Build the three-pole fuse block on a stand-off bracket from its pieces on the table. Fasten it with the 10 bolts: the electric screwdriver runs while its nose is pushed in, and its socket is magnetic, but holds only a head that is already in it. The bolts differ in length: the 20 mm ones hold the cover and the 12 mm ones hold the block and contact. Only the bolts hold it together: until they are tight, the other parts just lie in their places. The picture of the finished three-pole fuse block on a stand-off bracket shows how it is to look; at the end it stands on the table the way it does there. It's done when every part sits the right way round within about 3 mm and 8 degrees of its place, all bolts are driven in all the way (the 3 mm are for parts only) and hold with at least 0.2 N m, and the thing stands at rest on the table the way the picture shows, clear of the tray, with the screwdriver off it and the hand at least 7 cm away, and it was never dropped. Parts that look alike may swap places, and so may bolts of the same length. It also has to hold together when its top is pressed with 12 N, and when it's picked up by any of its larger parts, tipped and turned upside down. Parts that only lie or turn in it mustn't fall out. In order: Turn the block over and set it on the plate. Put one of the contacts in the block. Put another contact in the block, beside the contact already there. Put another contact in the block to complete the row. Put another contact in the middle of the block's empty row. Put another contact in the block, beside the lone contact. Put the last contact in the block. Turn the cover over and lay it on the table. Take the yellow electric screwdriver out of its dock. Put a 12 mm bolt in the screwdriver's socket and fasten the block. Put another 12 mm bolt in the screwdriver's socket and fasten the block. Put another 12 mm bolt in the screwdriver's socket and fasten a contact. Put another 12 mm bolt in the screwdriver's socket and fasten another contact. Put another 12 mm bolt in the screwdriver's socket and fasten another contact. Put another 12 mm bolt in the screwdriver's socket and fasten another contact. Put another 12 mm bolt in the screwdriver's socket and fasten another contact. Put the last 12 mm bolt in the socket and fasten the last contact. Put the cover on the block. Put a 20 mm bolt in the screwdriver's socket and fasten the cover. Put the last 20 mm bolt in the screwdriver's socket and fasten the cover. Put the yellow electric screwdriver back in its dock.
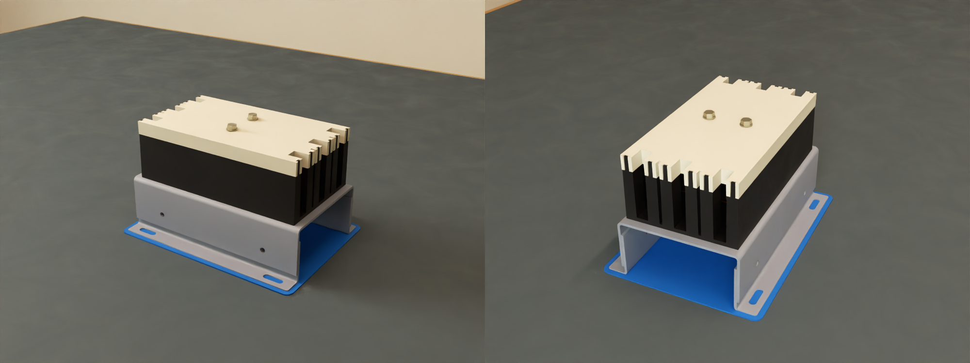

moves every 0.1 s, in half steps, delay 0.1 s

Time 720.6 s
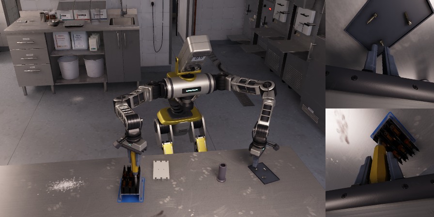C529 R467723520500600499417501556030e447686587 L623769573499600499443499418012e645687636

hold
hold
hold
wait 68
R500504500 L503504496502496498500
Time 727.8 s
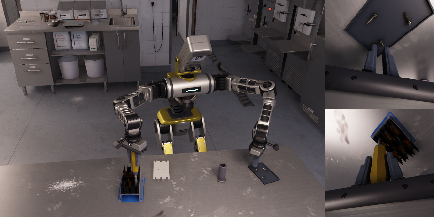C529 R467723520500600499417501556030e448688587 L623769573499600499443499418012e645687636

R498484500 L512516490502488498500
R498466500 L519524487500484500500
R500454500 L516526493500488500500
R502450500 L507520497
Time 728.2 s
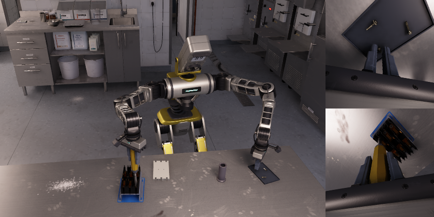C529 R467718520500600500417500556030e450685587 L626773571500600500450500413012e644690634

R500464500 L502514498
R498478500 L500510498
R500486500 L500506500
R500488500
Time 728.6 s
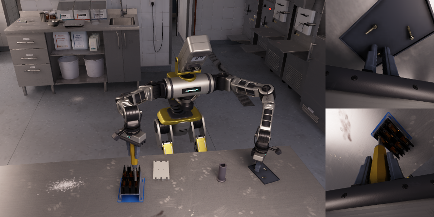C529 R467712520500600500417500556030e452682586 L626776570500600500450500413012e644691634

hold
hold
L500500500500500500488
hold
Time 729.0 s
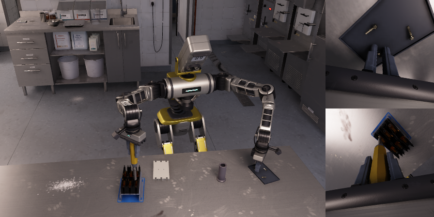C529 R467712520500600500417500556030e452682586 L626776570500600500450500413011e644691634

hold
hold
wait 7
L507492497
L514482490
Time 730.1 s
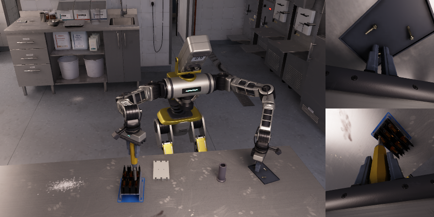C529 R467712520500600500417500556030e452682586 L627775570500600500450500413008e644691634

L522484482
L527492476
L531500475
L531502475
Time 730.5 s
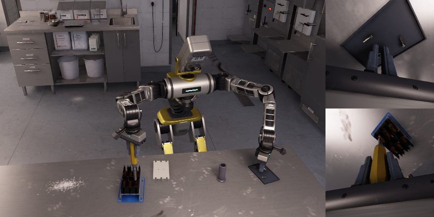C529 R467712520500600500417500556030e452682586 L632773565500600500450500413008e642692632

L519508485
L509512494
L502514498
L500510500
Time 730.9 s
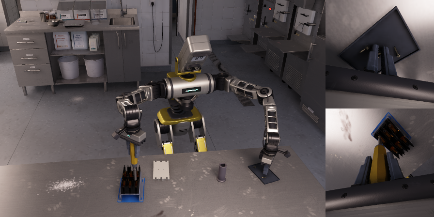C529 R467712520500600500417500556030e452682586 L635775563500600500450500413008e641694630

L500506500
L500502500500500500514
L500502500500500500504
L500502500
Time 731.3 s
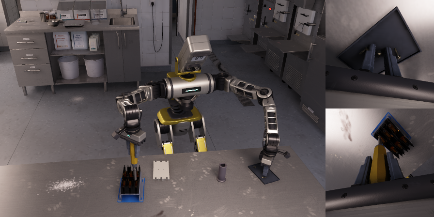C529 R467712520500600500417500556030e452682586 L635776563500600500450500413012e641695630

hold
hold
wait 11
L500496502500496500500
L496480501500486500500
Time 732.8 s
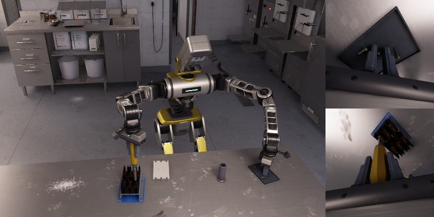C529 R467712520500600500417500556030e452682586 L635776563500600500450500413012e641695630

L489470502500472500496
L481476503500458500500
L477486502500452500500
L477490502500454500500
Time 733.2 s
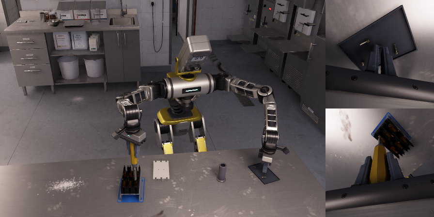C529 R467712520500600500417500556030e452682586 L633771564500600500468500405007e641692631

L482492501500462500500
L486496499500470500500
L492498501500480500500
L496498501500490500500
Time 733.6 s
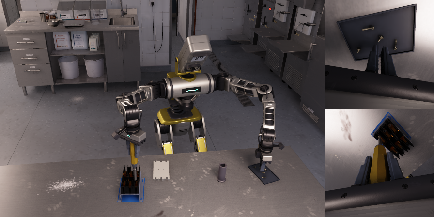C529 R467712520500600500417500556030e452682586 L629770564500600500499500400007e641690630

hold
hold
hold
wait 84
L500500500500504500500
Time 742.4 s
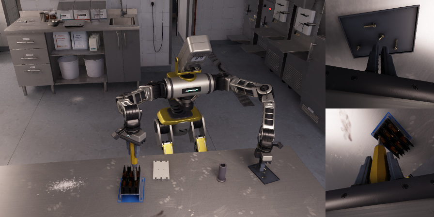C529 R467712520500600500417500556030e452682586 L628769564500600500501500400007e641689630

L501500504500520502500
L503500507500538502500
L502500509498544500500
L503498507498542500500
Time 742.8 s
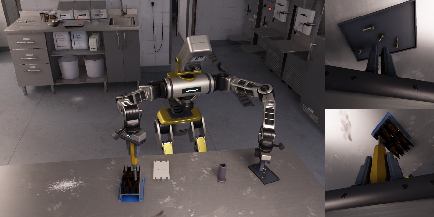C529 R467712520500600500417500556030e452682586 L629769565500600500478500402007e642690632

L503498505500534500500
L501500504500524500500
L502500502500512500500
hold
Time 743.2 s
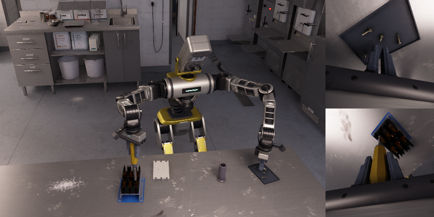C529 R467712520500600500417500556030e452682586 L629769566500600500460499408007e643690633

hold
hold
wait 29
R511492506 L502506500
R529478520 L509520498
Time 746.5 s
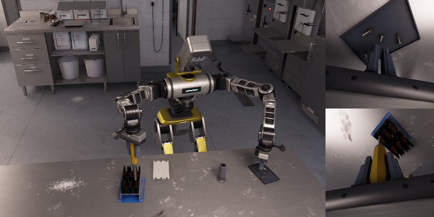C529 R468711520500600500417500556030e452682586 L629770566500600500461499408007e643690633

R551462532e494480509 L513530496500498500500
R570454541e498462512 L509526498
R580456549e501454514 L502518500
R586464554e503454515 L500512500e495500495
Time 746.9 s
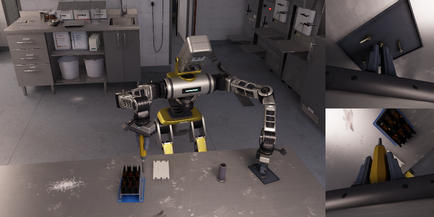C529 R481703528500600499417500556030e451675588 L631775565499600500461500408007e642694632

R587474559e505456515
R589480559e512458512 L500502498
R589488559e517464509 L502502500500500500493
R591492559
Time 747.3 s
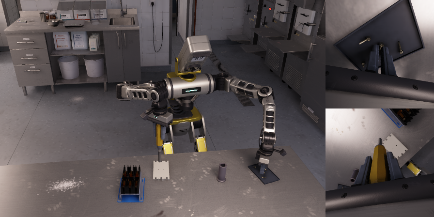C529 R500699541500600499417500556030e453666591 L631776565500600500461500408002e642693631

R589498559 L500502500
R588504561
R585512558
R578520551
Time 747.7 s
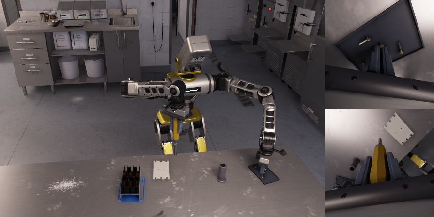C529 R519700554500600499417500556030e459664590 L631776565500600500461500408003e642693631

R566522541e534492494
R553522532
R542518526
R529514518
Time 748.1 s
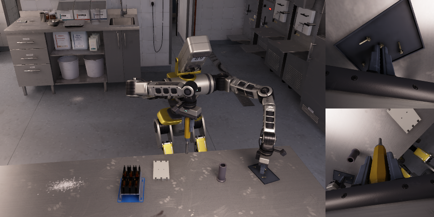C529 R531705561500600500417500556030e465663588 L631776565500600500461499408003e642693631

R520510512
R513506506
R508502503
R504500501
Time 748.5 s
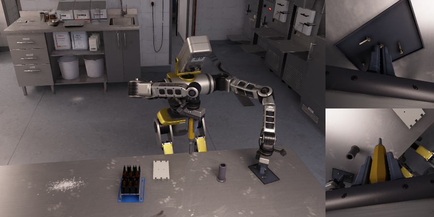C529 R534707563500600500417500556030e467663588 L631776565500600500461499408003e642693631

hold
R500498500
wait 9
R500502500 L500496502
R500516500 L496472501500502502500
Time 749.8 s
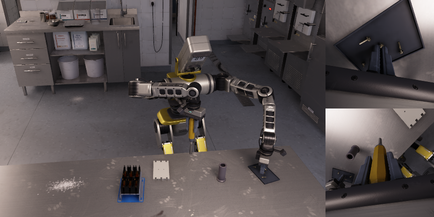C529 R534707563500600500417500556030e467663588 L631776565500600500461500408003e642693632

R500526502 L486442499495510505500
R500522502 L461422501490524512500
R500512500 L440416503483538517500
R500506500 L427418501478546518500
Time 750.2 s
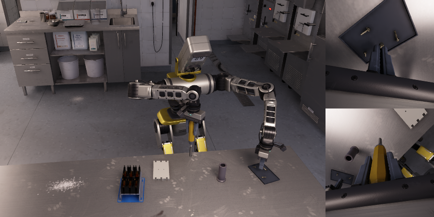C529 R534712563500600500417500556030e467665587 L625763566493600495450492414003e646686637

L419422497474550520500
L411432496468554521500
L407442499462558519500
L402452500456560518500e514504521
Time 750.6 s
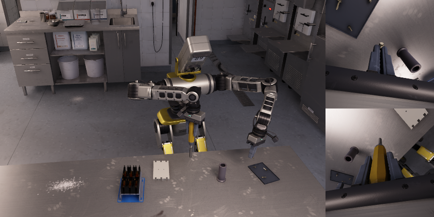C529 R534713563500600500417500556030e467665587 L608747565475595479425467443003e650684643

L399462498452560516500
L397470495449556513500
L399478496445554512500
L399488498441552510500
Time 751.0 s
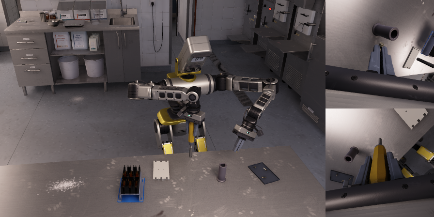C529 R534713563500600500417500556030e467666587 L588740565456582465415449488003e652686645

L398496500438548507500
L398502502434544504500
L402510500433538502500
L410524502437532501500
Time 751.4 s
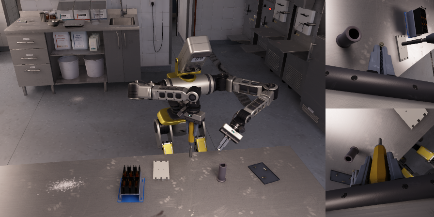C529 R534713563500600500417500556030e467666587 L567738565437560452423452542003e651695643

L418538503441526499500e477586480
L424550504445522498500
L430558503447518498500
L437554499455512500500
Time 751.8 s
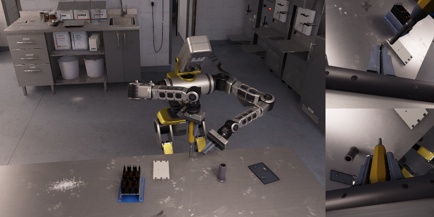C529 R534713563500600500417500556030e467665587 L547746565425535444436483575003e644719639

L447544492465508500500
L458530484480504498500
L467518480
L477508483
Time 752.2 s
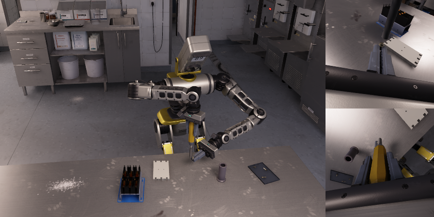C529 R534713563500600500417500556030e466665587 L536755563422523442440500580003e635733638

L486504489
L495502495
L498502500
L500502500
